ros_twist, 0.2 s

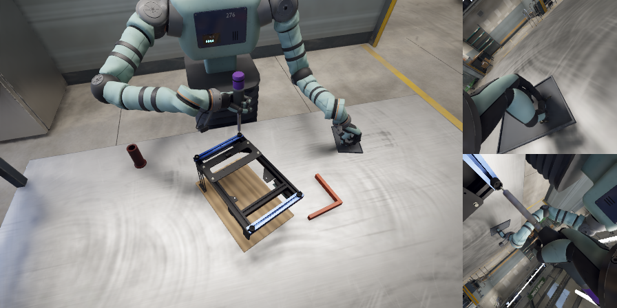R 450 35 278, 48 86 -17, -87 45 -19, 0, tips 31 55 85, 16 29 61, 5 27 61. L 454 441 2, 14 -2 -99, -9 -100 0, 0, tips 15 -33 90, 16 -46 91, 5 -36 56. Base. Camera 993 -133 744, -63 10 -77, 20 98 -4

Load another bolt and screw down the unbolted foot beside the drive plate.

right_twist: {linear: {x: 0.000, y: 0.000, z: 0.000}, angular: {x: 0.00, y: 0.00, z: 0.00}}
right_gripper: {position: 0.000}
right_thumb: {thumb_x: 0.000, thumb_y: 0.000, thumb_z: 0.000}
right_index: {index_x: 0.000, index_y: 0.000, index_z: 0.000}
right_middle: {middle_x: 0.000, middle_y: 0.000, middle_z: 0.000}
left_twist: {linear: {x: -0.006, y: -0.004, z: -0.004}, angular: {x: 0.00, y: 0.00, z: 0.00}}
left_gripper: {position: 0.001}
left_thumb: {thumb_x: 0.000, thumb_y: 0.015, thumb_z: 0.002}
left_index: {index_x: -0.002, index_y: -0.017, index_z: 0.003}
left_middle: {middle_x: 0.000, middle_y: 0.000, middle_z: 0.005}
cmd_vel: {linear: {x: 0.000, y: 0.000}, angular: {z: 0.00}}
